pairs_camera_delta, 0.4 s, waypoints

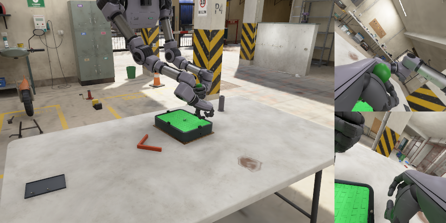R 210 38 1314, 17 85 49, 97 -23 5, 1, tips 15 35 108, 22 58 110, 5 44 74, -11 40 66, -27 38 59. L 133 -116 1398, -86 19 -47, -51 -30 81, 0, tips 15 -22 123, 19 -28 114, 5 -43 76, -11 -39 74, -26 -36 72. Base. Camera 641, -1 -93 -37

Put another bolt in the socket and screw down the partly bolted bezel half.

R: position x=+0 y=+4 z=+2 rotation rx=+0.1 ry=+0.0 rz=+0.0 grip=+1 thumb thumb_x=+0 thumb_y=+0 thumb_z=+0 index index_x=+0 index_y=-1 index_z=+0 middle middle_x=+0 middle_y=+0 middle_z=-1 ring ring_x=+0 ring_y=+0 ring_z=-1 little little_x=+0 little_y=+0 little_z=+0 | L: position x=+0 y=+4 z=+2 rotation rx=-0.6 ry=+0.6 rz=-0.1 thumb thumb_x=+4 thumb_y=-18 thumb_z=-4 index index_x=-1 index_y=+14 index_z=-12 middle middle_x=+0 middle_y=+0 middle_z=-3 ring ring_x=+0 ring_y=-1 ring_z=-9 little little_x=+0 little_y=-1 little_z=-13 | base forward=+0 left=+0 turn_left=+0.0
